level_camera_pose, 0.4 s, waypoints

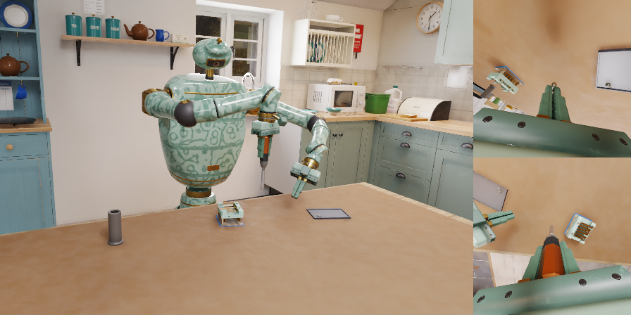R 112 301 1347, -2 100 1, -66 -1 -75, 29. L 249 473 1402, -43 77 -47, 89 26 -39, 3. Base. Camera 549, 1 23 97, 100 -4 0
R528575587498600501434499425029 L562618600457577453589526461003 B500500500

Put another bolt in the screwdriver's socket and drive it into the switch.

R528575587498600501434499425019 L554618599449565443570569516004
